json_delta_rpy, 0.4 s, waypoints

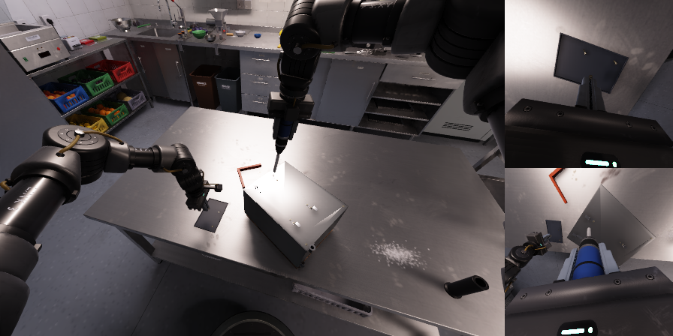R 594 -94 1169, 1 7 -100, 0 -100 -7, 37. L 557 192 826, 4 -8 -100, -97 22 -6, 2. Base. Camera 131 0 1520, 68 0 -73, -1 -100 0

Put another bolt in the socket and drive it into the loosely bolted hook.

{"right": {"position": {"x": -28.9, "y": 13.5, "z": 30.7}, "rotation": {"roll": 13.1, "pitch": 0.0, "yaw": 0.0}, "grip": 0.00}, "left": {"position": {"x": -7.1, "y": -47.7, "z": 82.5}, "rotation": {"roll": -18.0, "pitch": -4.2, "yaw": 12.2}, "grip": 0.00}}
